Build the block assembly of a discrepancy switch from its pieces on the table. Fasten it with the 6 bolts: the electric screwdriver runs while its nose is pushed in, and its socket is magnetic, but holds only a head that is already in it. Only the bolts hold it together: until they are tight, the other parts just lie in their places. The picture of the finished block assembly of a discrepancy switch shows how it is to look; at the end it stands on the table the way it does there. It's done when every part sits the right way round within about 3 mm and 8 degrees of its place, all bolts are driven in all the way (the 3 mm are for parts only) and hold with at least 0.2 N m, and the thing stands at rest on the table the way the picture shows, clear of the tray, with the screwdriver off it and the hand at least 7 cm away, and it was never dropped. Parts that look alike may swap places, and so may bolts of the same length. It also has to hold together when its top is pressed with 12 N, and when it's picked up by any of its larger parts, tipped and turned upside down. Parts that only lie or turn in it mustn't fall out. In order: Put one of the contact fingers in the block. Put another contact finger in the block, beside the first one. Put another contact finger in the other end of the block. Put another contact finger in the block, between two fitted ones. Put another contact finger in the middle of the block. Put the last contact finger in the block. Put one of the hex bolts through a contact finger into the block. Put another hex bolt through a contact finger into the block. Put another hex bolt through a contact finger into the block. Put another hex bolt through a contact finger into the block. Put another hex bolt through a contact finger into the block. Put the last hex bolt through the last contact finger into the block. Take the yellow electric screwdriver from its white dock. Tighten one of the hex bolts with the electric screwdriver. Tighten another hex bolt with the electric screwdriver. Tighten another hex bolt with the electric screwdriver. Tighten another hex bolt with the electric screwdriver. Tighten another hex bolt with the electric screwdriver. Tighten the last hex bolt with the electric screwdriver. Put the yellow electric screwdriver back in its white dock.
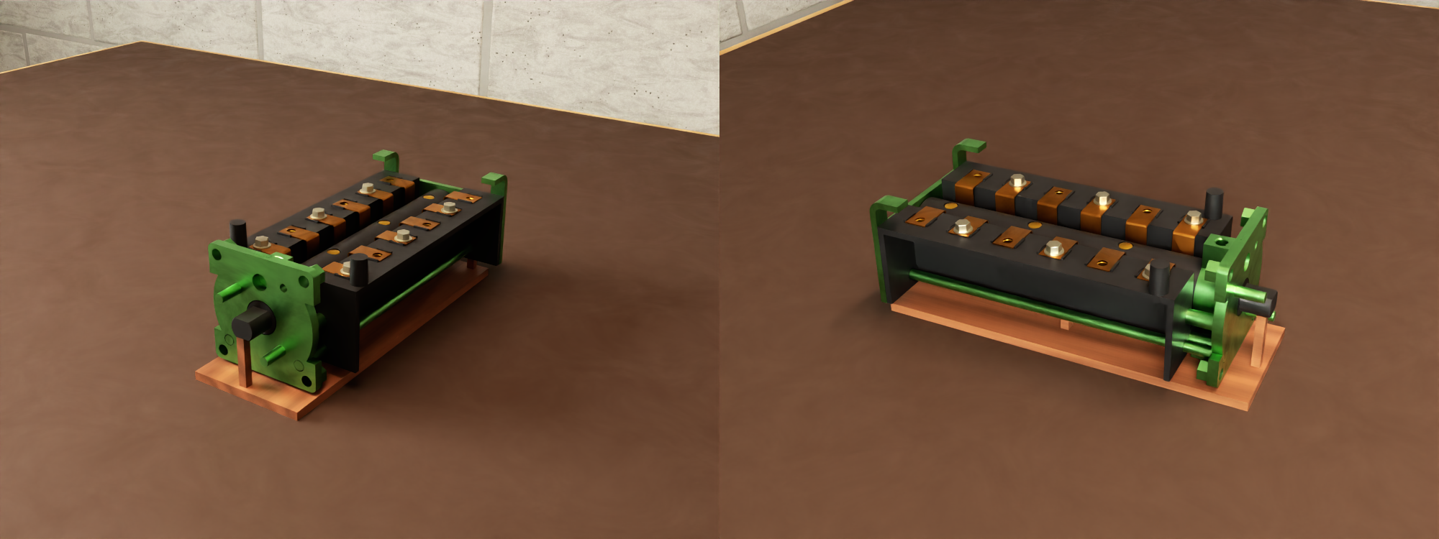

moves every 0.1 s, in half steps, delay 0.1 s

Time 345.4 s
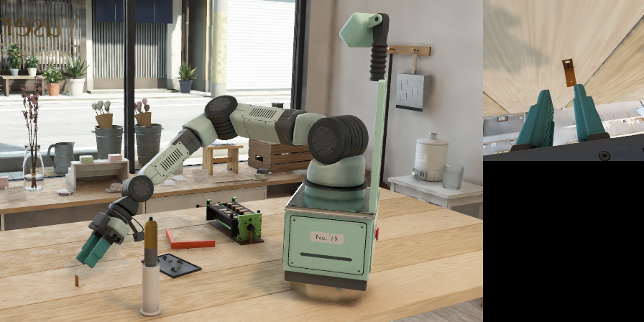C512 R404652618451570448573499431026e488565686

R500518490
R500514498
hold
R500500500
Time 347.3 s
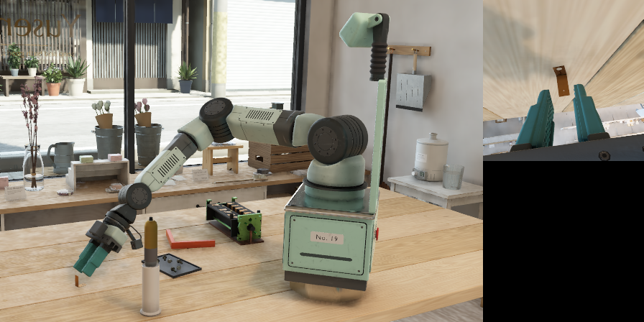C512 R403656615451570448573500432019e486567684

R498516496
R498514496
R498512498
R498510498
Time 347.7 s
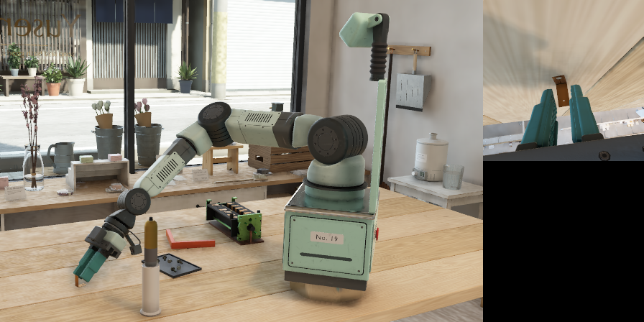C512 R403659615451570448573500432019e486570683

R498508498
R498506498
R498506500
hold
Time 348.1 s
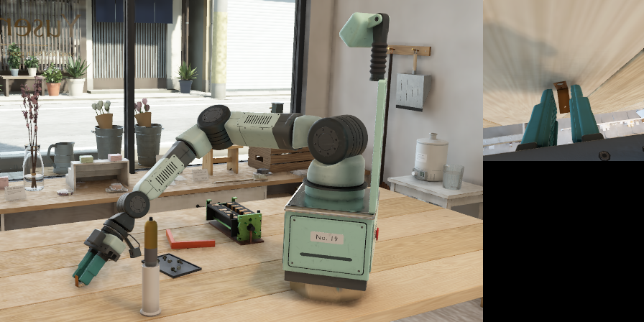C512 R402661614451570448573500431019e485572682

hold
hold
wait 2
R500500498500498500497
hold
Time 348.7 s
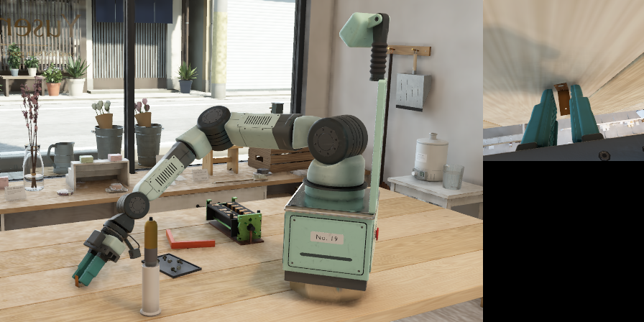C512 R402661614451570448573500432019e486573683

hold
R500500502500500500497
hold
R500500500500502500497
